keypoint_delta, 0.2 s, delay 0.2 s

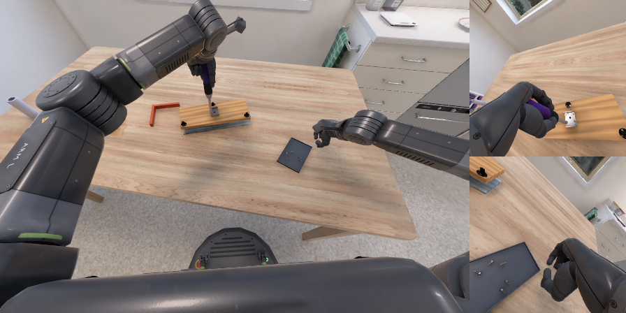R 324 498 382, -1 100 0, 7 0 100, 1, tips 17 36 106, 18 59 108, 7 44 74, -10 40 66, -21 39 60. L -92 345 541, 7 100 0, 54 -3 -84, 17, tips 16 -28 123, 23 -55 123, 6 -65 124, -10 -44 56, -22 -42 51. Base. Head -3 53. Camera 555, 0 85 53, 100 0 0

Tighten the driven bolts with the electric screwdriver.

R500500500499500496500500505t500500500i500500500m500500500r500500500l500500500 L500501500492501512508500488t500480493i499504499m499516493r500500500l501501501 B500500500
